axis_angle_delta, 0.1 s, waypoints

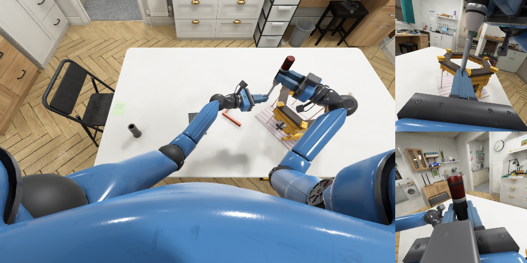R 549 -320 377, 64 77 1, 77 -64 0, 29. L 550 -307 233, 18 -98 -10, -98 -18 0, 2. Base. Head 0 64. Camera 92 0 826, 44 0 -90, 0 -100 0

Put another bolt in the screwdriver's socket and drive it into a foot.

right position: 0.0 0.1 -0.2; rotation: -0.36 0.88 -0.32 0.1; gripper: 0.0
left position: 0.0 0.0 0.0; rotation: -0.97 -0.23 0.11 0.2; gripper: 0.0
base: 0.0 0.0 0.0
head: 0.2 0.0
